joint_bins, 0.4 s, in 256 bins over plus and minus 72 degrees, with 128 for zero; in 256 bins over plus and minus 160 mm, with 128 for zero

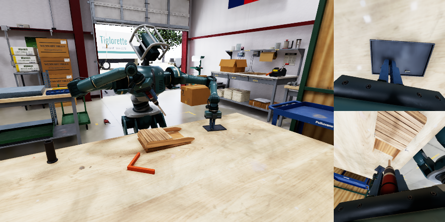R joints 88 56 -66 124 -66 76 -56, 357 -100 275, 0 58 -81, -82 -47 -33, 30. L joints 68 75 -87 113 -103 75 -167, 380 353 16, 0 0 -100, 44 90 0, 6. Torso joints 328. Base. Camera 1267 -503 512, -84 46 -30, 48 88 1

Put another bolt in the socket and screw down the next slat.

128 128 128 128 128 128 128 0 128 129 128 127 129 127 126 14 128 128 128 128
